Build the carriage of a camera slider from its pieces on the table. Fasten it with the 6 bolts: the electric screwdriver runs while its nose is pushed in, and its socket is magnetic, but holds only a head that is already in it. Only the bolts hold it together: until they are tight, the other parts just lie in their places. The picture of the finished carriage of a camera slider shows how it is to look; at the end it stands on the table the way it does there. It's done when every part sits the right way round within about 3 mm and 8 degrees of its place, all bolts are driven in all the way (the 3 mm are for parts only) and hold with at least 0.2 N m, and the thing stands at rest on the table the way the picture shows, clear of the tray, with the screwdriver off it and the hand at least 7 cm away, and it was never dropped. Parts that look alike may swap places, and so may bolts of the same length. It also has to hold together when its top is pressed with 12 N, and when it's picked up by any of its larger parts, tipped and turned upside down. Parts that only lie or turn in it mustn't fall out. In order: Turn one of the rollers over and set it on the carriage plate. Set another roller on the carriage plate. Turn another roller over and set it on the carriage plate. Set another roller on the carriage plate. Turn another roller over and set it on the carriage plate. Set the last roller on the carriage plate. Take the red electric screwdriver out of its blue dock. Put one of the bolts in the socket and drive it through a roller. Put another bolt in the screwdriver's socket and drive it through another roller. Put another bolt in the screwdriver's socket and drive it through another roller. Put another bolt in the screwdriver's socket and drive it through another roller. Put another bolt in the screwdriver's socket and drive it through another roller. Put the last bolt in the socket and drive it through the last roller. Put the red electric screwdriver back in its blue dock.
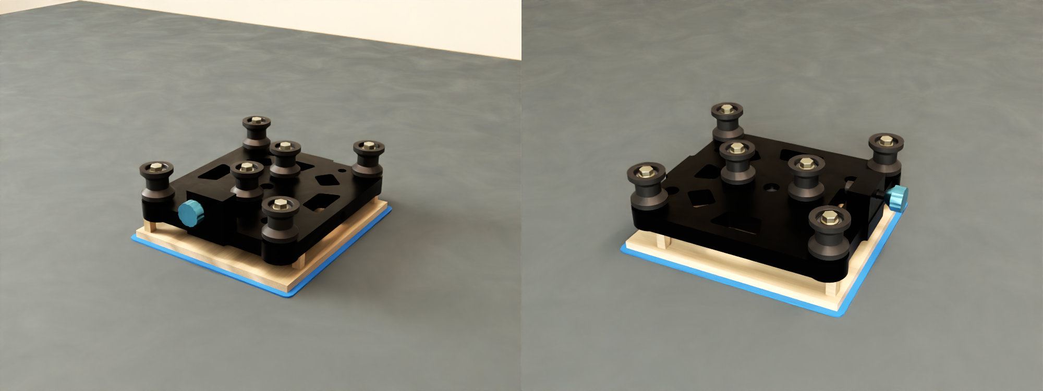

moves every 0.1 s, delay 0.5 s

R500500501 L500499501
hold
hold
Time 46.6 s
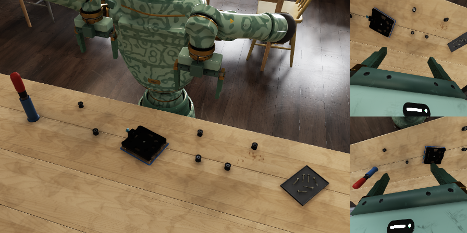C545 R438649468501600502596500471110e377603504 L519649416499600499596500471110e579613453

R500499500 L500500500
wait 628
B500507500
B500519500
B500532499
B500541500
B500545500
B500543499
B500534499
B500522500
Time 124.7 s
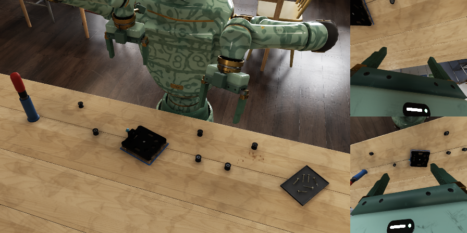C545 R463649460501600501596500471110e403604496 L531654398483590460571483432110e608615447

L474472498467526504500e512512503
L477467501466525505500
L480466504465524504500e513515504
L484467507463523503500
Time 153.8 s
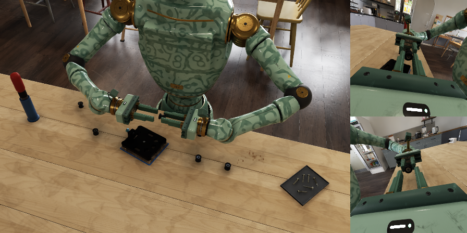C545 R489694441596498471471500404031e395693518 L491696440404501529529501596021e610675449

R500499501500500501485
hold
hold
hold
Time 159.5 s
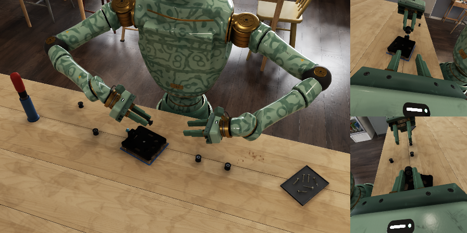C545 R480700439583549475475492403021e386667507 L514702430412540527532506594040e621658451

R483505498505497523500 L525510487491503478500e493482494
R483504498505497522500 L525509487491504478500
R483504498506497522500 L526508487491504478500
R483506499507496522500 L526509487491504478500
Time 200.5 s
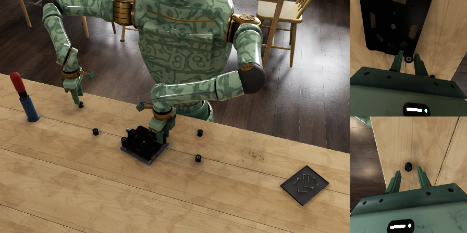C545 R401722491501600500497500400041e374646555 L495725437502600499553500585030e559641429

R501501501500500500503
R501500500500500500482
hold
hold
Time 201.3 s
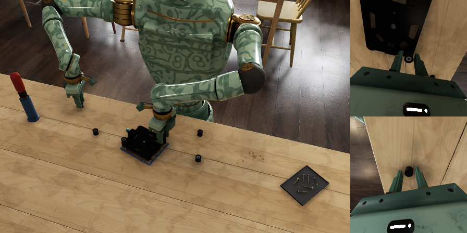C545 R401729491501600500497500400021e374647552 L495725437502600499553500585030e559641429

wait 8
R500496500 L501496501
R500489500 L501488501
R505481498499500498500 L499480501501499503500
R513474493498501493500 L497475502503498510500
R522473486497502488500 L496476502505497516504
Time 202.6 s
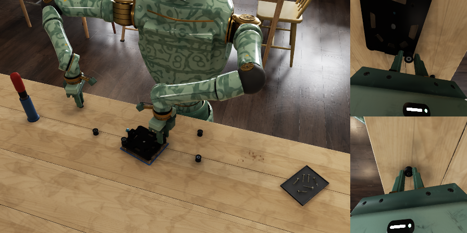C545 R401729491501600500497500400021e374647552 L495725437502600499553500585030e559641429

R530480480495503483500 L496483502507497519500
R535487477494503480500 L495489502509497521500
R538489477494503478500 L494492503509496522500
R538489476494504478500 L495492503509496522505
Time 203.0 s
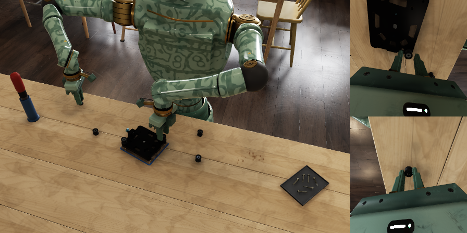C545 R403723490503600499497499400021e374646554 L494719438498600500552501585030e560639429

R538490475494504478500 L495491503509497522505
R537490475494504478500 L494490501510497522497
R536490475494503478500 L495489501510497522500
R536489476494503478500 L496489502510497522500
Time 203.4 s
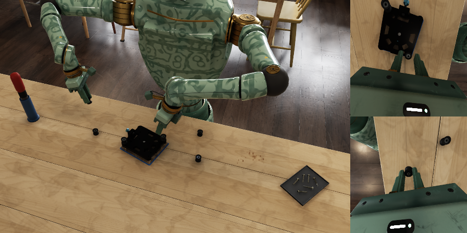C545 R416715482528596492492494400021e374645552 L491713439470595509547507588030e576643429

R537489477495503478500 L496489502510497522500
R537489478495503478500 L496489502510498522500
R537488478495503477500 L496488502511498522500
R536487478496503478500 L497488502511498522504
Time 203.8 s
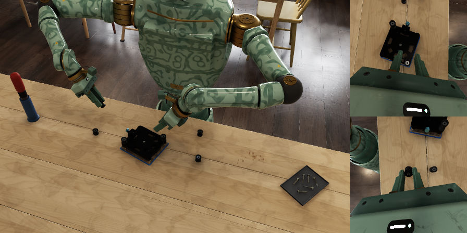C545 R432711472555582484484491402021e373645545 L488709440441579518540509591032e591654432

R535486477496502478500 L497488501511498522500
R535486476496502478500e507523475 L498488501511499522500
R535486475496502477500 L498488501511500522500
R533486476496502478500 L498489501510500519500
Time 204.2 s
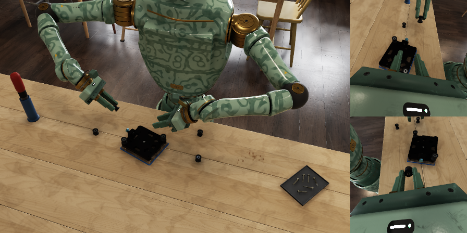C545 R449706462577559477478491403021e374647536 L486705441419553525534508594032e601665439

R531487479496502479500 L498492501507499514500
R527489483497501482500 L499494501504500509503
R519492489498501487500 L500497501502500504500
R511495493499501492500 L500499501501500501495
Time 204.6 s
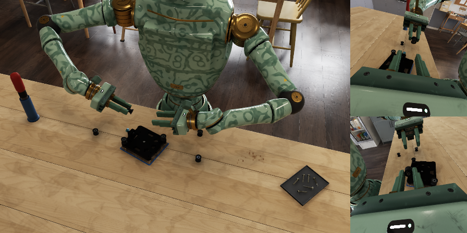C545 R464699452591531473473495404021e376655526 L484699441407521529530503595036e605680447

R505498497499501496500
hold
hold
hold
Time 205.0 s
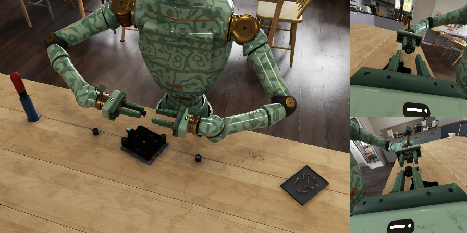C545 R476694444596504471471499404021e382669517 L483696442404502530530501596039e603690454

hold
hold
hold
hold
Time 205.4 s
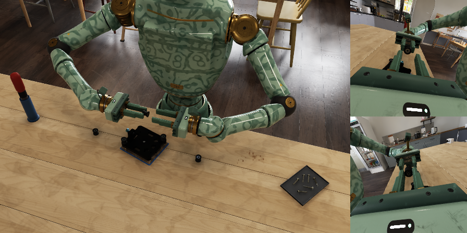C545 R478693443595499470470499405021e384674516 L483696442404502529530500596034e603691455

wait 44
L498499501500500500497
L491499502
L485499503
L484499504
L488499504
L494499502
L498499501
hold
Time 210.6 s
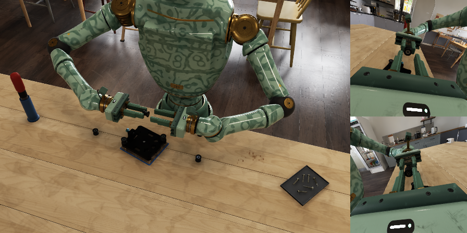C545 R478693443595499470470499405021e384674516 L481696442405501530530500596031e602691454

hold
L501499501500500500485
hold
L500500500
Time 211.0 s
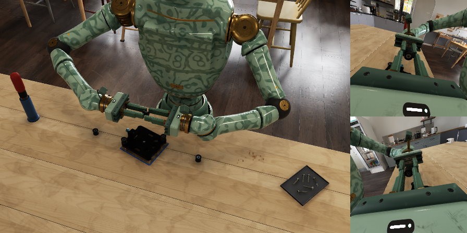C545 R478693443595499470470499405021e384674516 L476695443404502530530500596031e598692453

hold
hold
L500500501500500500494
hold
hold
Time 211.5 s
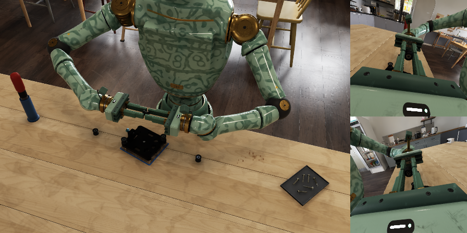C545 R478693443595499470470499405021e384674516 L476695443404502529529500596021e598692453

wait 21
R500499500500500500515
hold
hold
hold
R499500501 L502499499
R492500504 L507500496498500498500
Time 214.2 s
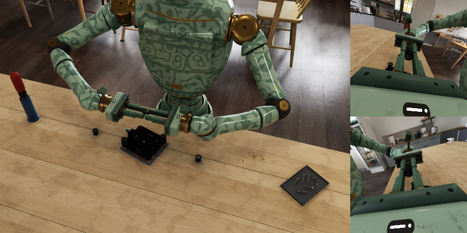C545 R478693443595499470470499405021e384674516 L476695443404501529529500596021e598692453

R484501506500500501500 L510502494496500494500
R475503509499499505500e490485513 L506505492494500488500
R469504509499499509504 L500508490491501482500
R472507507499499515500 L497508489489501480500e494455470
R478509504498499520497 L497508489489501479500
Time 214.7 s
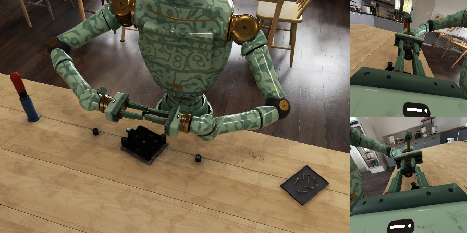C545 R478693443595499470470500405036e384674516 L476695443404502530530500596021e598692453

R482510503498498523500 L499508489490501479500
R482510503498497523500 L499508489490502479500
R482510502498497523500 L498508489489502479500
R483510502499496523500 L498508489489502479500
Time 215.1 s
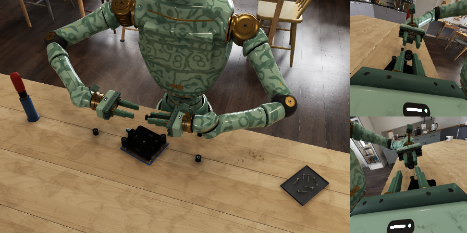C545 R468694446595505471471496404040e380668521 L479698440406519529530503595021e600683447

R483510502499495523500 L499507489490502479500
R482510503500494522500e500476492 L501506489490502479500
R481510503500494522505 L501506489490503479500
R481509503500494523503 L501506489491503479500
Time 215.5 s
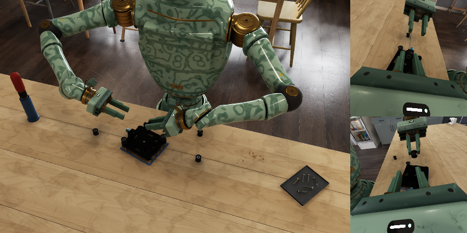C545 R459699447590533473476485404037e377658523 L479702434418550526534507594021e595665436

R481509503501493523500 L501505489491503479500
R480508503501493522500 L501505489491503479500
R480508503502492522500 L501505489491504478500
R480508504503492522500 L501505489492504478500
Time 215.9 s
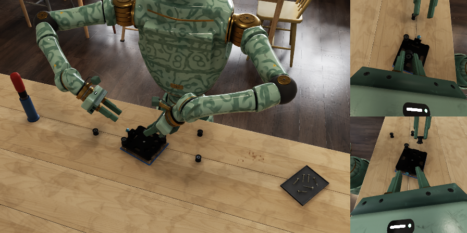C545 R451704448577560477489477403037e376648521 L479706429438576519539509592021e584651430

R481508503503492521500 L501508489492504479500
R481508503503491521505e510481481 L501513491493504482500
R480508503505491521500 L500518494495502488500
R480509503505491521497e512488479 L500521497497501493500
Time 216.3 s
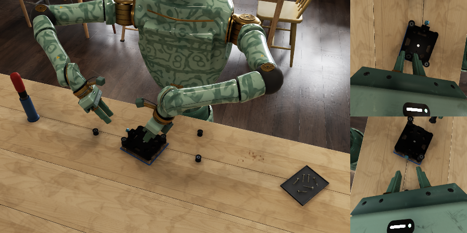C545 R443708449555582483507476403040e377640518 L481708423465593511546507589021e569640428

R484514503505491518500 L500519499
R488519503504493514500e510502481 L499514501
R493519502503496509500 L500508500
R498514501
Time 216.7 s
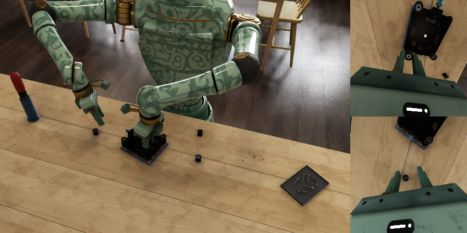C545 R433712450529595491525484404045e381633511 L482711418495600502552501585021e552633430

R500507501
hold
hold
hold
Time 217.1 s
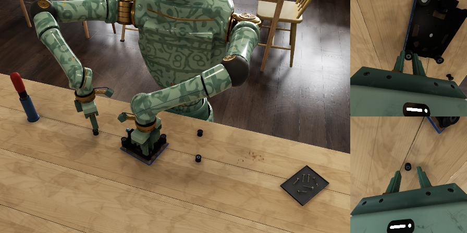C545 R425718451504600500539498408042e385630503 L482719417502600499553500585021e546637432

hold
hold
hold
hold
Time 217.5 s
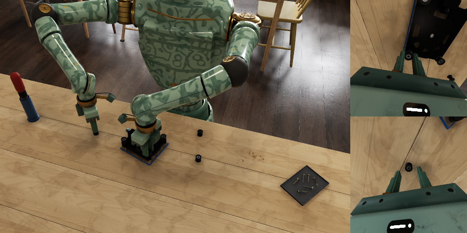C545 R425722451501600501540500408042e386632501 L482720417501600499553500585021e546637432

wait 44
L500502501
L500505500
L500505500
L500503501
L500502501
L500501501500500500514
L500500501500500500509
hold
